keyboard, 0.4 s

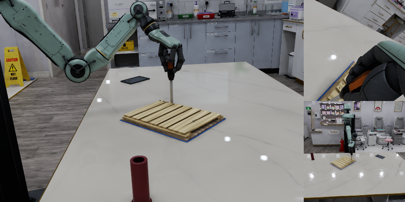R 67 269 1226, 1 100 -3, 88 -2 -48, 19, tips 19 36 148, 31 71 150, 10 76 150, -13 52 68. Base. Camera 445, -2 32 95, 100 5 0

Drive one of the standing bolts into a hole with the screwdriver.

> f3 x15 thumb 1 0 1
